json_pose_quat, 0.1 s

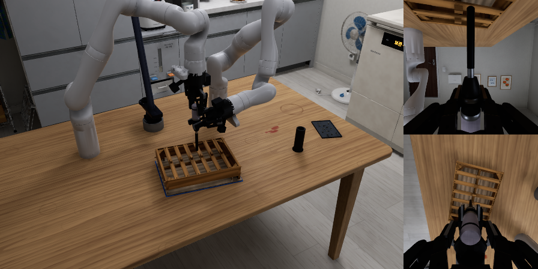R 420 20 307, 0 0 -100, -100 0 0, 56. L 420 21 242, 0 -98 -17, 100 0 0, 31. Camera 1466 -515 955, -74 39 -55, 48 88 -1
{"right": {"position": [0.420, 0.020, 0.307], "rotation": [0.001, 0.709, -0.705, 0.000], "gripper": 0.056}, "left": {"position": [0.420, 0.021, 0.242], "rotation": [0.454, 0.541, 0.542, -0.455], "gripper": 0.031}}

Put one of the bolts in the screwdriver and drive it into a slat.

{"right": {"position": [0.420, 0.020, 0.297], "rotation": [-0.001, 0.709, -0.705, 0.001]}, "left": {"rotation": [0.455, 0.541, 0.543, -0.454], "gripper": 0.000}}
